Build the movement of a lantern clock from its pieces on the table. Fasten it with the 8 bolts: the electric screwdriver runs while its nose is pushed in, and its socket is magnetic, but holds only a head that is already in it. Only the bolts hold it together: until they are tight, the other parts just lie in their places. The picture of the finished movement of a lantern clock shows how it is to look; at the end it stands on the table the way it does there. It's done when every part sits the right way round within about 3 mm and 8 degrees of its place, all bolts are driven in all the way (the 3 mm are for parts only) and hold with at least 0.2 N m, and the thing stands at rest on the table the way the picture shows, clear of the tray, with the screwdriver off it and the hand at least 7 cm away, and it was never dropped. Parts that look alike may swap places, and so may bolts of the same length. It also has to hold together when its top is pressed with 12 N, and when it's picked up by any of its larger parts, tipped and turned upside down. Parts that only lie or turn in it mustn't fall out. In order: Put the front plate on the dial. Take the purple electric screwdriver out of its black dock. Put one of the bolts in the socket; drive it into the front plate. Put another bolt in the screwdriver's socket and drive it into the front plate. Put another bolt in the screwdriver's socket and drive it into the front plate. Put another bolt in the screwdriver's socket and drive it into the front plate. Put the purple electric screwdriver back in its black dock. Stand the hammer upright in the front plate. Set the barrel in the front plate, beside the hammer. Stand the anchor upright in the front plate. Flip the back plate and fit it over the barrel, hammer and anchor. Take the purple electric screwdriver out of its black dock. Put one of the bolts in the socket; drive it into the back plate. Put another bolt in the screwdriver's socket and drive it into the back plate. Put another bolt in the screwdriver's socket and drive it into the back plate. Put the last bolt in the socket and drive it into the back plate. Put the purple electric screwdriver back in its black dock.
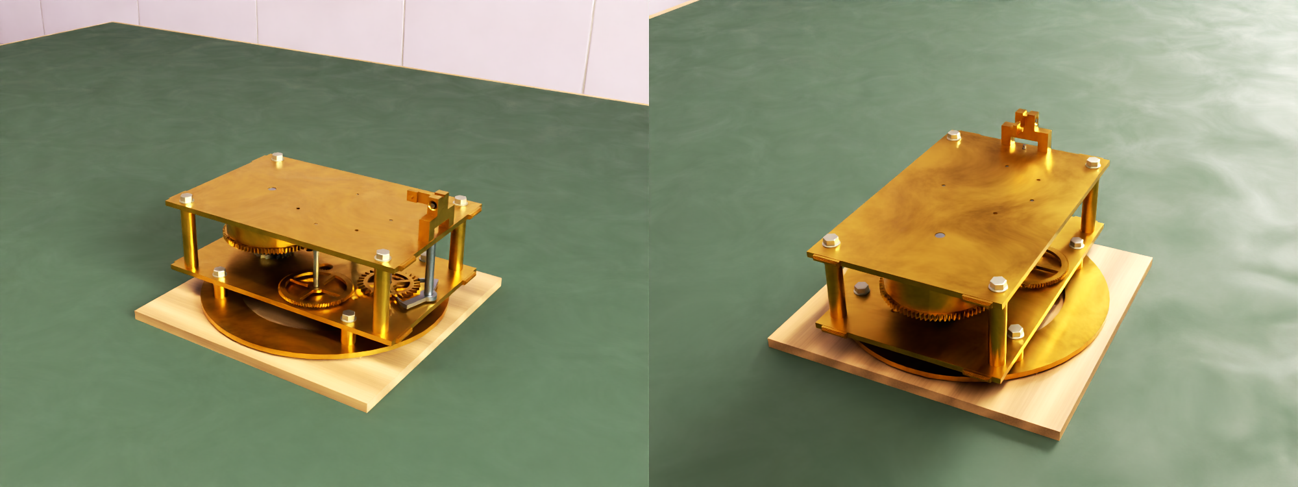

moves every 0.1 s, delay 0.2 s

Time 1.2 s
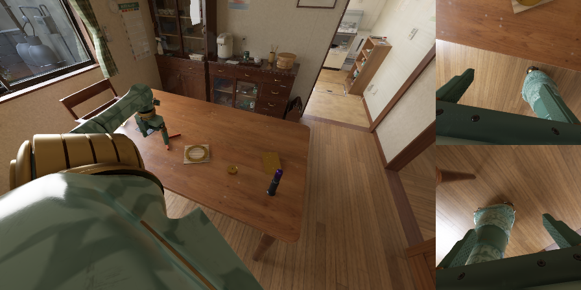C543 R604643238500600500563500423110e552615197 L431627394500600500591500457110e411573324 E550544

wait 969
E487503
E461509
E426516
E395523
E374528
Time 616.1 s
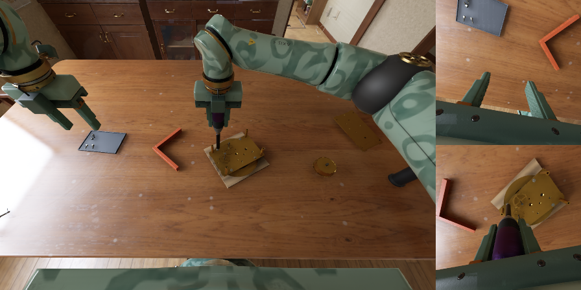C555 R500591333500600499600500498033e568540308 L417578321500600500600500497060e373548269 E500555

R500499499
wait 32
R500500499
R500501500
R499502500
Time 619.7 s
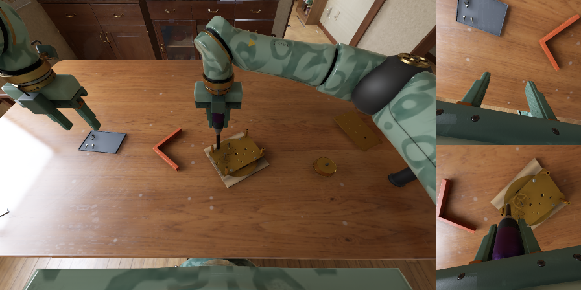C555 R500591333500600499600500498033e568540308 L417578321500600500600500497060e373548269 E500555

R499503500
R500503499
R500503499e500507499
R500502499
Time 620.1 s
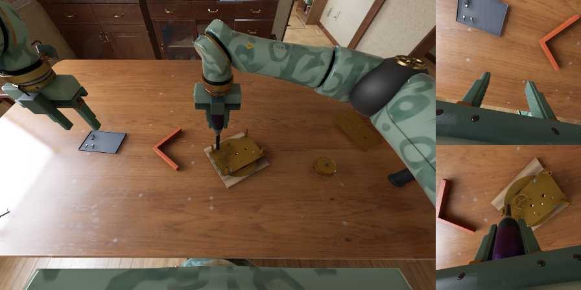C555 R500593334500600499600500498033e568541308 L417578321500600500600500497060e373548269 E500555

R500502499
R501503500
R501504500
R500505500
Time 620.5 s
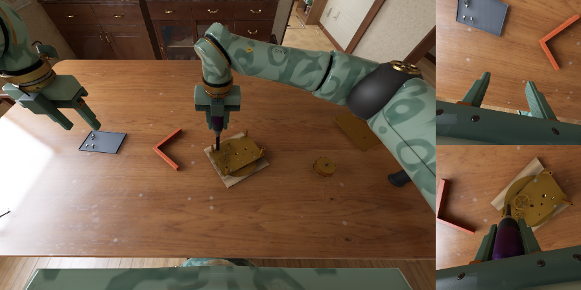C555 R500594334500600499600500498033e568543308 L417578321500600500600500497060e373548269 E500555

R500505500
R500505500
hold
hold
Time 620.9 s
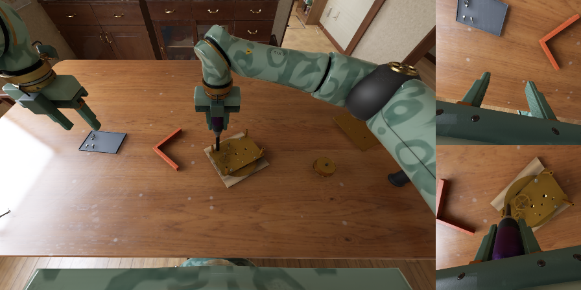C555 R500595334500600499600500498033e568543308 L417578321500600500600500497060e373548269 E500555

hold
hold
hold
hold
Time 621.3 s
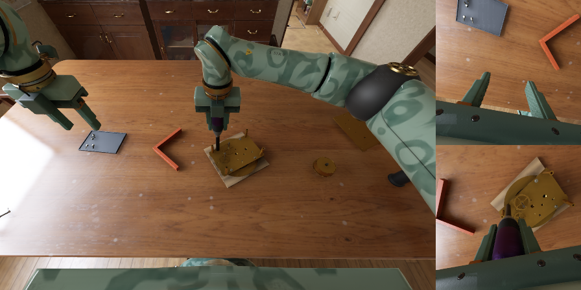C555 R500595334500600499600500498033e568544308 L417578321500600500600500497060e373548269 E500555

hold
hold
hold
hold
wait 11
